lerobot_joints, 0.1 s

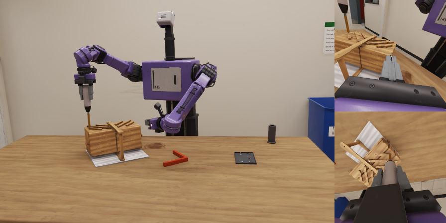R joints 126 31 53 70 -23 -105 46, 599 -240 1072, 1 0 -100, 26 -97 0, 35. L joints 98 18 34 59 65 -111 88, 513 60 938, -49 -86 -15, -87 50 0, 2. Torso joints 728. Base. Camera 1859 765 1324, -89 -39 -21, -40 92 -4
{"right_j1.pos": 125.8, "right_j2.pos": 31.2, "right_j3.pos": 53.4, "right_j4.pos": 70.0, "right_j5.pos": -23.4, "right_j6.pos": -104.9, "right_j7.pos": 46.1, "right_grip.pos": 38, "left_j1.pos": 98.0, "left_j2.pos": 18.3, "left_j3.pos": 34.4, "left_j4.pos": 59.0, "left_j5.pos": 65.5, "left_j6.pos": -110.7, "left_j7.pos": 87.9, "left_grip.pos": 2, "t1.pos": 728.0, "forward.pos": 0.0, "left.pos": 0.0, "turn_left.pos": 0.0}

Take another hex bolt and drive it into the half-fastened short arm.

{"right_j1.pos": 125.6, "right_j2.pos": 31.2, "right_j3.pos": 53.4, "right_j4.pos": 69.9, "right_j5.pos": -23.5, "right_j6.pos": -104.7, "right_j7.pos": 45.9, "right_grip.pos": 1, "left_j1.pos": 98.0, "left_j2.pos": 18.2, "left_j3.pos": 34.4, "left_j4.pos": 58.8, "left_j5.pos": 65.4, "left_j6.pos": -110.8, "left_j7.pos": 87.9, "left_grip.pos": 0, "t1.pos": 727.9, "forward.pos": 0.0, "left.pos": 0.0, "turn_left.pos": 0.0}
